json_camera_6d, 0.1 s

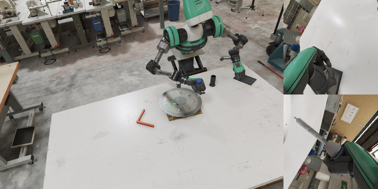R 403 -3 1268, 36 79 -50, 93 -35 12, 0, tips 36 64 103, 20 36 70, 5 35 70, -9 31 66, -21 29 64. L 787 -130 1603, 32 76 57, 4 -61 79, 3, tips 17 -34 106, 18 -60 108, 7 -44 74, -10 -40 66, -21 -39 59. Base. Camera 1064, -13 -74 -66
{"right": {"position": [0.403, -0.003, 1.268], "rotation": [0.081, 0.509, 0.857, 0.928, -0.352, 0.122], "gripper": 0.000, "thumb": [0.036, 0.064, 0.103], "index": [0.020, 0.036, 0.070], "middle": [0.005, 0.035, 0.070], "ring": [-0.009, 0.031, 0.066], "little": [-0.021, 0.029, 0.064]}, "left": {"position": [0.787, -0.130, 1.603], "rotation": [-0.946, 0.233, 0.226, 0.038, -0.613, 0.789], "gripper": 0.003, "thumb": [0.017, -0.034, 0.106], "index": [0.018, -0.060, 0.108], "middle": [0.007, -0.044, 0.074], "ring": [-0.010, -0.040, 0.066], "little": [-0.021, -0.039, 0.059]}, "base": [0.000, 0.000, 0.000]}

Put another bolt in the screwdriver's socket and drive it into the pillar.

{"right": {"position": [0.356, -0.002, 1.256], "rotation": [0.046, 0.594, 0.803, 0.954, -0.265, 0.142], "gripper": 0.000, "thumb": [0.034, 0.066, 0.102], "index": [0.021, 0.044, 0.056], "middle": [0.005, 0.043, 0.057], "ring": [-0.010, 0.040, 0.052], "little": [-0.022, 0.038, 0.048]}, "left": {"position": [0.801, -0.141, 1.614], "rotation": [-0.920, 0.389, -0.043, -0.275, -0.565, 0.778], "gripper": 0.002, "thumb": [0.017, -0.034, 0.106], "index": [0.018, -0.060, 0.108], "middle": [0.007, -0.043, 0.074], "ring": [-0.010, -0.041, 0.066], "little": [-0.021, -0.039, 0.059]}, "base": [0.000, 0.000, 0.000]}
